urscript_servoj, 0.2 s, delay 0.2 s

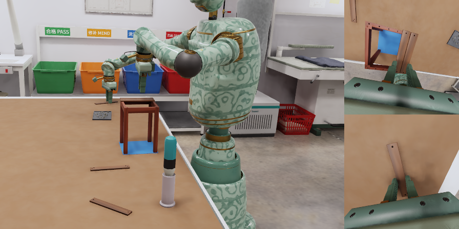R joints 68 53 -79 48 -118 81 -52, 517 -533 13, 0 0 -100, 38 -93 0, 22. L joints 88 49 -73 123 -126 114 38, 411 167 249, 1 -15 -99, 5 -99 15, 27. Torso joints 312. Base. Camera 604 1670 588, -20 -94 -28, -98 20 5
servoj([1.1838, 0.9256, -1.3706, 0.8302, -2.0544, 1.4131, -0.9047]) # right
rq_move(204) # right
servoj([1.5286, 0.8566, -1.2690, 2.1382, -2.2039, 1.9841, 0.6621]) # left
rq_move(193) # left
set_torso([0.312])
set_base([0.000, 0.000, 0.0000])

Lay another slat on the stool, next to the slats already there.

servoj([1.1817, 0.9294, -1.3682, 0.8364, -2.0534, 1.4092, -0.9013]) # right
rq_move(206) # right
